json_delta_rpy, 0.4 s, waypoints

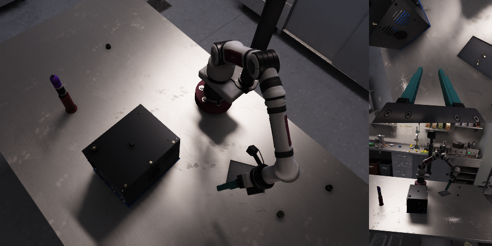R 304 330 156, 32 -39 -86, -79 39 -47, 42. Camera 618 413 1078, -35 -33 -88, -73 68 4

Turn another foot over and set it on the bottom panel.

{"arm": {"position": {"x": -56.2, "y": 81.0, "z": -40.6}, "rotation": {"roll": 20.8, "pitch": -8.0, "yaw": -21.3}}}
